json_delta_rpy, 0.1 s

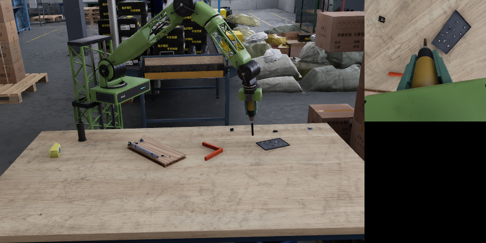R 980 13 160, 4 13 -99, 98 18 7, 34. Base. Camera 1610 -1726 845, -48 80 -37, 86 51 -3

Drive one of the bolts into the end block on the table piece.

{"arm": {"position": {"x": 2.2, "y": -2.5, "z": -2.0}, "rotation": {"roll": 2.1, "pitch": -0.4, "yaw": -3.1}, "grip": 0.22}}
